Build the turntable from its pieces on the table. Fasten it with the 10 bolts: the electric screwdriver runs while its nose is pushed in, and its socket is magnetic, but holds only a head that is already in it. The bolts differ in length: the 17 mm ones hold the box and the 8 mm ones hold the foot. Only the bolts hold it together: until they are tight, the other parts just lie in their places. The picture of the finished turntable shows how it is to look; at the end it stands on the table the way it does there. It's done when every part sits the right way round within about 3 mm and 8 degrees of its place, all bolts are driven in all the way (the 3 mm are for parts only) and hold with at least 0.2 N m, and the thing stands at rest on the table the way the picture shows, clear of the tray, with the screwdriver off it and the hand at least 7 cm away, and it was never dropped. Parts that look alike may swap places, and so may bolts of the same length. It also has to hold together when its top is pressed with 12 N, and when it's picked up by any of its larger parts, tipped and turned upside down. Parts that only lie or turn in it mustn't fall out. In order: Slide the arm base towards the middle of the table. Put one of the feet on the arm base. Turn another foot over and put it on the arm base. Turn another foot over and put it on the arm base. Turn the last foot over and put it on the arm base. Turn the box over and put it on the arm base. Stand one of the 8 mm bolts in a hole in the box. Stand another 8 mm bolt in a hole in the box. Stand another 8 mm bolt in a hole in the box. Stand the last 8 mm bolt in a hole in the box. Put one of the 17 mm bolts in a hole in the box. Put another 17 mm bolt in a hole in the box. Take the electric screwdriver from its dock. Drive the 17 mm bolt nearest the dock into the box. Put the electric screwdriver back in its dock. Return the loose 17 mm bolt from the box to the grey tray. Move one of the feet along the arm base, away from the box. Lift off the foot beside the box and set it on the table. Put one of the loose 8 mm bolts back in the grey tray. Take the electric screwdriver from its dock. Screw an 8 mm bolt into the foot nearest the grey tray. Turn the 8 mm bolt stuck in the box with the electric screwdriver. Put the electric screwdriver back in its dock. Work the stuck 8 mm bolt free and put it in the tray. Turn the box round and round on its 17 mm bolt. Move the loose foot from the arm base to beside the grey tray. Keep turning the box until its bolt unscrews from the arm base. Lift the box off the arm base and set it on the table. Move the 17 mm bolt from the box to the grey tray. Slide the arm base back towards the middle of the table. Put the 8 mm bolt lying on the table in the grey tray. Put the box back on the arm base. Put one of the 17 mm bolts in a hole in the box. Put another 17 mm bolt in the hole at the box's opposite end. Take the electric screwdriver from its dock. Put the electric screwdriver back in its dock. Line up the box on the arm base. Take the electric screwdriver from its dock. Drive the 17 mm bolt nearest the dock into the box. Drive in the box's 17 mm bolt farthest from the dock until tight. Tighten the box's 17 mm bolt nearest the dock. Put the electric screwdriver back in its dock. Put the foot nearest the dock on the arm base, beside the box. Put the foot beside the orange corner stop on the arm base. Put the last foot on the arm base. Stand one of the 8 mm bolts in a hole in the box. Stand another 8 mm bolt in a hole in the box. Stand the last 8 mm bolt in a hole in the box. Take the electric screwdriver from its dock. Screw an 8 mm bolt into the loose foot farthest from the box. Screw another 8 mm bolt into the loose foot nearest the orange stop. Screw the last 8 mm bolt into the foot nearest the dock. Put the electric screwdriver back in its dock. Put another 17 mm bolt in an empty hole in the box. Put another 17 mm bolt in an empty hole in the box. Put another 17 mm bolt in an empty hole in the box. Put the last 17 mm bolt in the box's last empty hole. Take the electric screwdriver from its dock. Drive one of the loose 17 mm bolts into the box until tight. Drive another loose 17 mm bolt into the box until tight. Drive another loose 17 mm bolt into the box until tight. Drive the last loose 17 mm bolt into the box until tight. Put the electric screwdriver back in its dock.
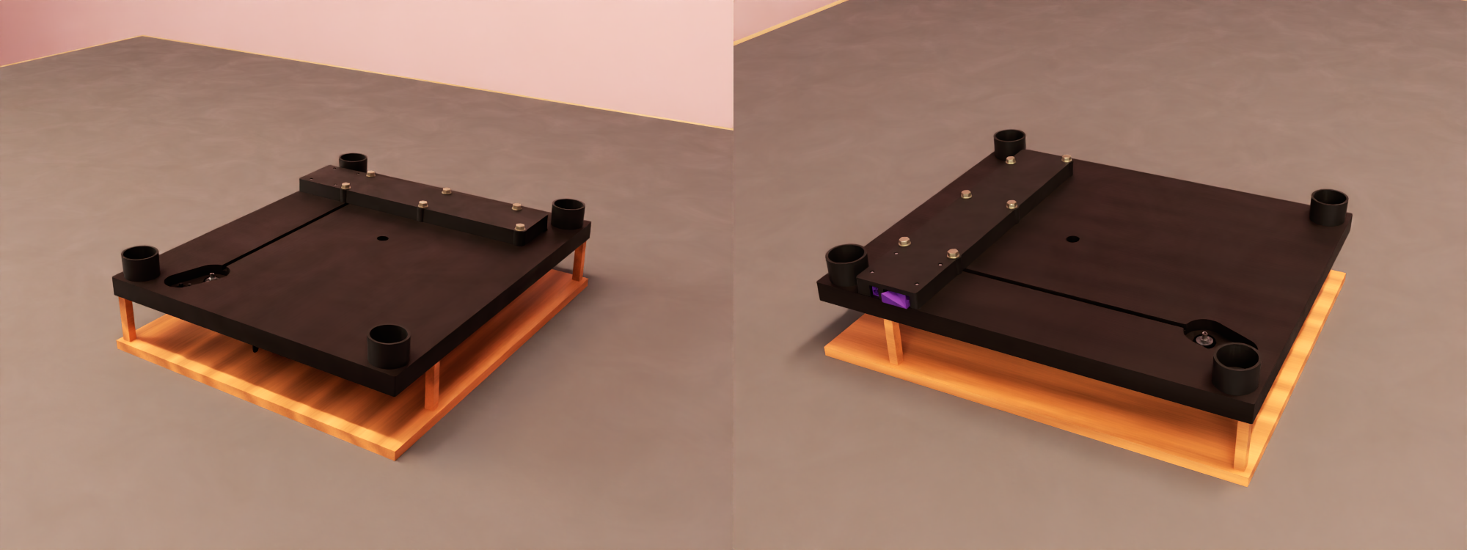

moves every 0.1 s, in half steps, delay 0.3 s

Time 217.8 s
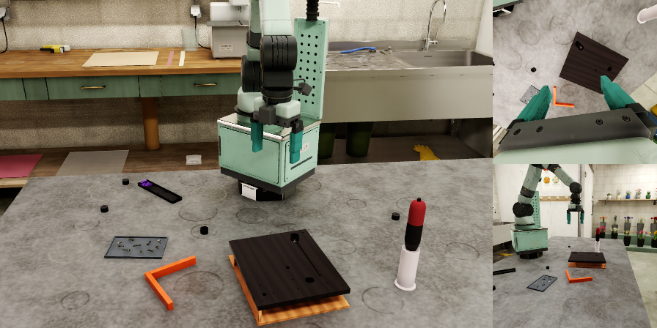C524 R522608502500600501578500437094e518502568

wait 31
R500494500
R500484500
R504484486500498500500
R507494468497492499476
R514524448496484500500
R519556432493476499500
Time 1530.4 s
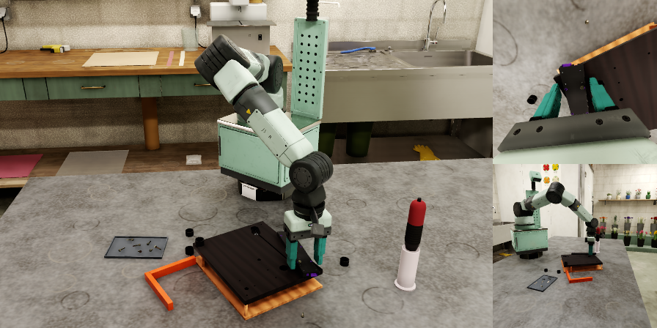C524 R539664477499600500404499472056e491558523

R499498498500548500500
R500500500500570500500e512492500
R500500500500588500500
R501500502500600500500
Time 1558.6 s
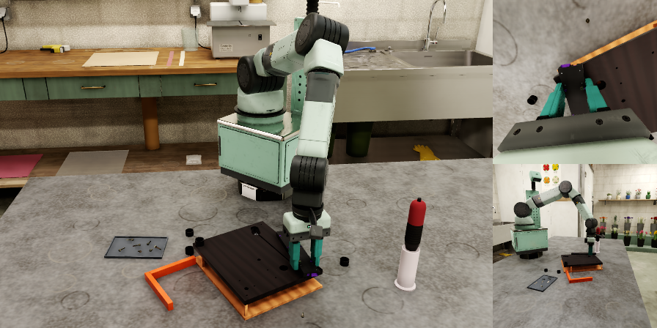C524 R539666477501600501404501473041e549547531

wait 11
R498500501
R500498500
R500496500
hold
R500496500
hold
hold
hold
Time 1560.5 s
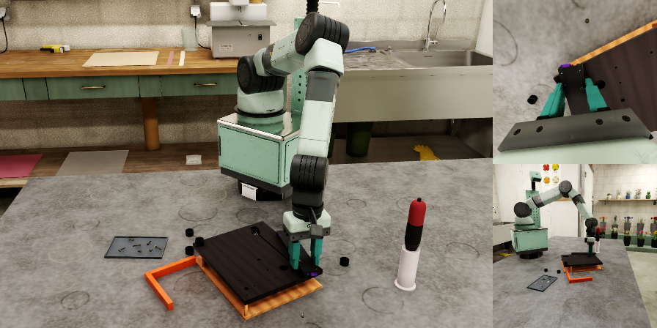C524 R539666477500600501404501473041e549547531

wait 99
R500496500
R500492500
R500490500
R500490500
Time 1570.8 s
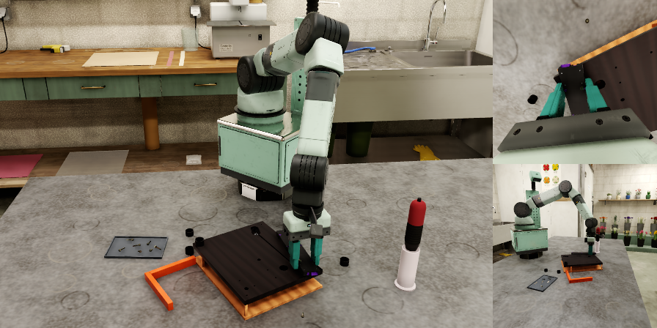C524 R539665477501600501404501473041e549546531

R500490500
R500490500
R500494500
hold
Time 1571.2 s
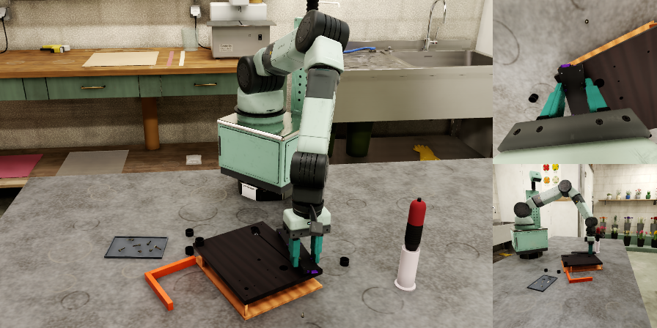C524 R539663477501600501404501473041e549545532

hold
hold
hold
hold
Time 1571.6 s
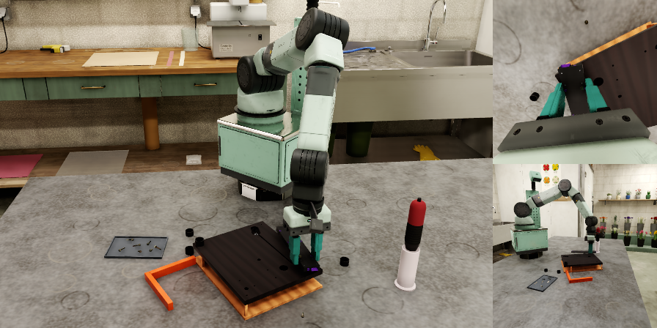C524 R539663477501600501404501473041e549545532

hold
hold
hold
hold
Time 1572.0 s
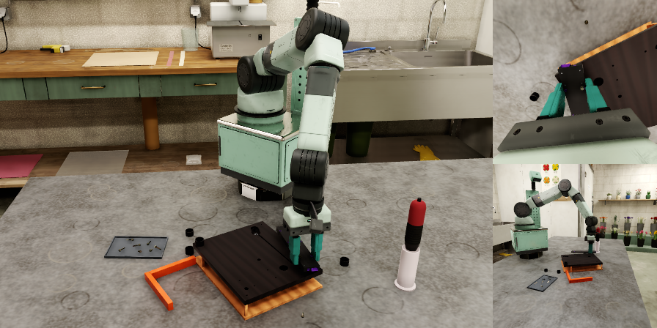C524 R539663477501600501404501473041e549545532

hold
R500496500
R500488500
R498478501
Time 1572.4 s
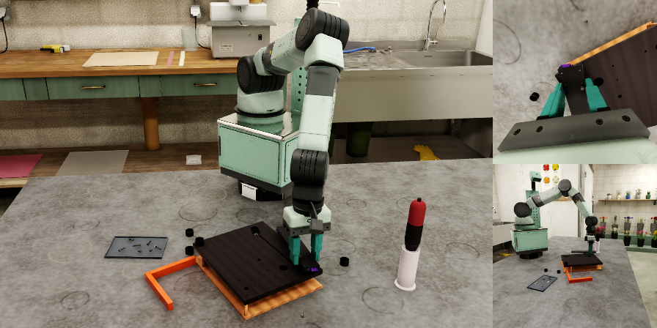C524 R539663477501600501404501473041e549545532

R491464505500498500500
R477456513500492500500
R451466527500484500500e461454513
R427484541501478502500
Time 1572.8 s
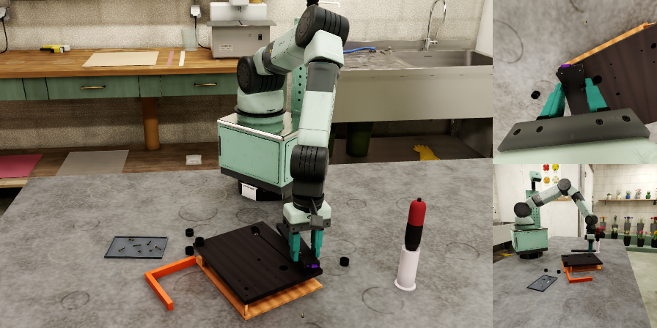C524 R538658478501600500404501472041e548541534

R418500551501472502500
R416508554500466500500
R420512554502464499500
R417514556502462499500
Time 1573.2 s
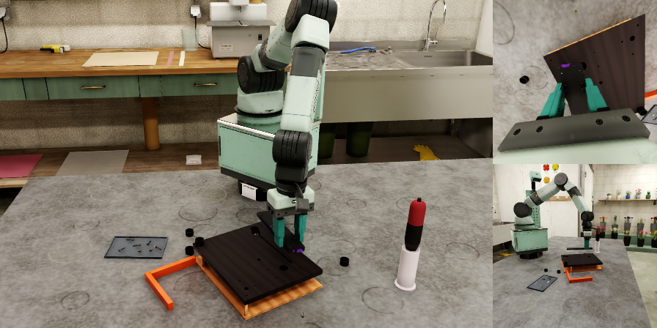C524 R525654485500600500409500458041e539533536

R419514557500460500500
R419514557500458500500
R417512560500456500500
R416514563502454499500
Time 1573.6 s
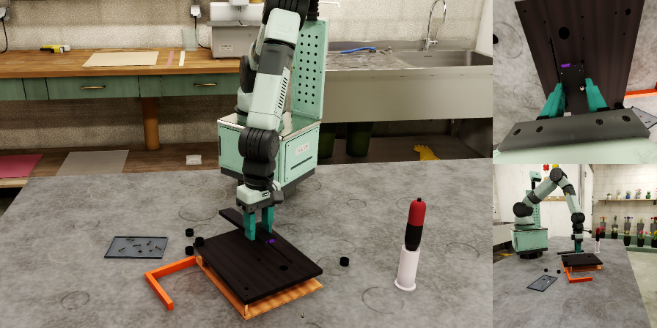C524 R509657497501600501424501435041e523528536

R414514564500452500500
R414514564501452502500
R415512566501452502500
R415512566500452500500
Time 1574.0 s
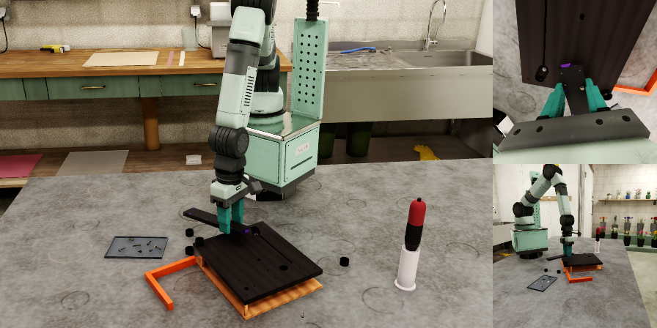C524 R491660509501600501449501414041e505526538

R414512564500454500500
R413512565502456499500
R414512562502458499500
R413512561500460500500
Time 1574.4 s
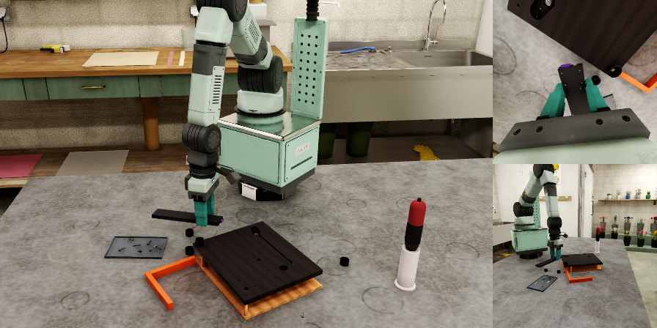C524 R472663524500600500484500401041e486526544

R412512559500462500500
R408512561501462502500
R412512559501464502500
R412512559500466500500
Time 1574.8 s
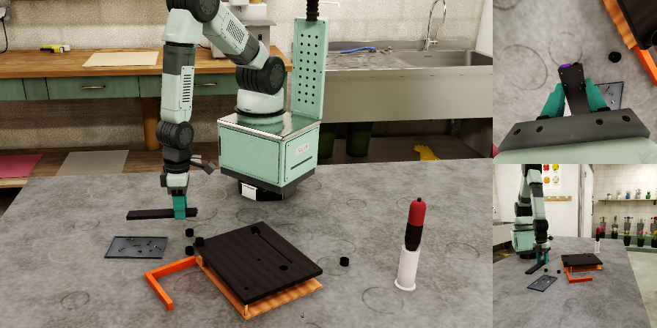C524 R456665536501600501510501401041e469528553

R408510556500468500500e427518573
R410512553500472500500
R413516549498476501500
R425520542498480501500
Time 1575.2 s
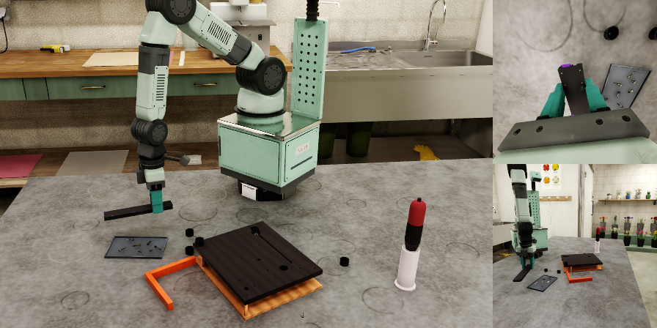C524 R437667547501600501534500406041e454531566

R449528528501488502500
R474530515501494502500
R490522506
hold
